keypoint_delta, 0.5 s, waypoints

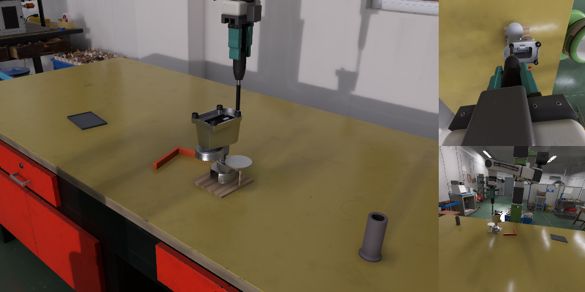R 54 227 1020, 0 100 -1, -60 -1 -80, 33. Base. Camera 1346, 1 43 90, 100 -2 0

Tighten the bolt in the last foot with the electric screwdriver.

R500504499481499474520499526
